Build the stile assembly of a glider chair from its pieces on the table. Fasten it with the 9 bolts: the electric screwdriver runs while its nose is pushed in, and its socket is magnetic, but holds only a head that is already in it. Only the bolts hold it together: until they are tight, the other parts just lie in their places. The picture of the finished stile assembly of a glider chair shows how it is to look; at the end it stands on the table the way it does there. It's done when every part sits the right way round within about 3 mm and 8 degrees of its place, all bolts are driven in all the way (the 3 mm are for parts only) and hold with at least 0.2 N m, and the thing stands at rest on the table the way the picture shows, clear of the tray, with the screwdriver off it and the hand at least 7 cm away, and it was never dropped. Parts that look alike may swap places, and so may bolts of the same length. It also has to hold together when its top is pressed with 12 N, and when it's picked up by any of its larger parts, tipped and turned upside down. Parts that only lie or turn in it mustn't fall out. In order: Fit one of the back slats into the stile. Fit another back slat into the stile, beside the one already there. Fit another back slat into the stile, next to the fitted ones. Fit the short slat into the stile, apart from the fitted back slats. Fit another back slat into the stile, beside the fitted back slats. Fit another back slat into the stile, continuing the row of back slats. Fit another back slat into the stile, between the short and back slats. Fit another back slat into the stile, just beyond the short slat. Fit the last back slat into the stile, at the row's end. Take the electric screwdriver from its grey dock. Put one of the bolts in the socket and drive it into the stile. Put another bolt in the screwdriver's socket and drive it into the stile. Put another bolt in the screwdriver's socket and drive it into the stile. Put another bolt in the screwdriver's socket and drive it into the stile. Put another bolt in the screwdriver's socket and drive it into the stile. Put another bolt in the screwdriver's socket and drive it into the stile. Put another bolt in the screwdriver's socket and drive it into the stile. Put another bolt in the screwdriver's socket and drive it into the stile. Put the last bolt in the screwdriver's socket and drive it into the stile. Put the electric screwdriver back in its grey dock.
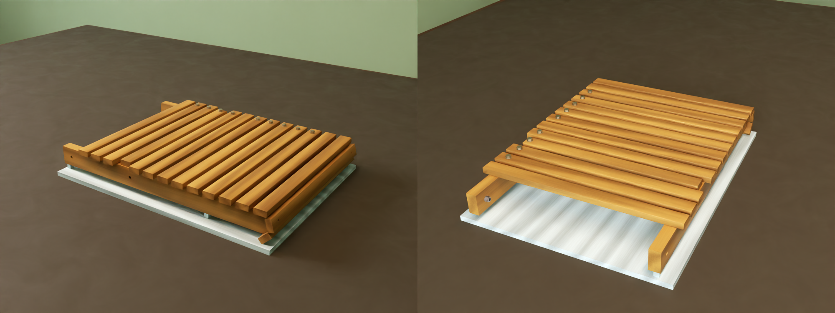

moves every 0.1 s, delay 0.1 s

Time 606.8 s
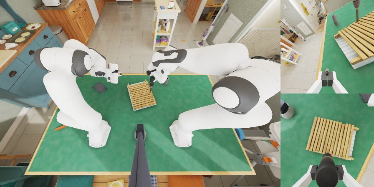C559 R526661382460589477451500587036e584558296 L453688422590537523506542410002e415573339 E500560

L521493504481494483500
L519494504483495484500
L516495504486496487500
L510497503491497491500
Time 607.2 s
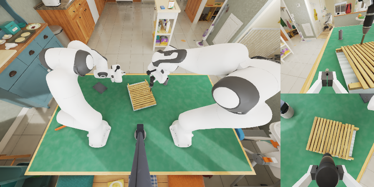C559 R526661382460589477451500587036e584558296 L462685424595520524522512403002e416576343 E500560

L506498502495499494500
hold
L500500500499500499500
hold
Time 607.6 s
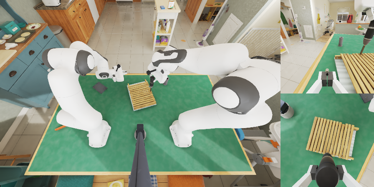C559 R526661382460589477451500587036e585558296 L465684425596513525525500403002e416578345 E500560

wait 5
R500504499
R500503499
R499502501500500500500
R498500502499500499500
R496500505497500498500
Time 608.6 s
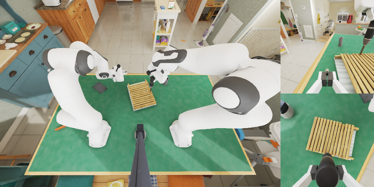C559 R526661382460589477451500587036e584558296 L465684424596513525525499403002e416578345 E500560

R494501509495500497500
R493502512494500497500
R493503513493501497500
R493504513493501496500
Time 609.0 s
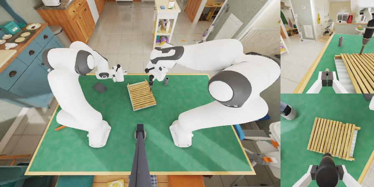C559 R524661386464589471450509586036e583559303 L465684424596513525525499403002e416578345 E500560

R492504513493500496500
R492504513493500496500
R492505513493500496500
R493506513493500496500
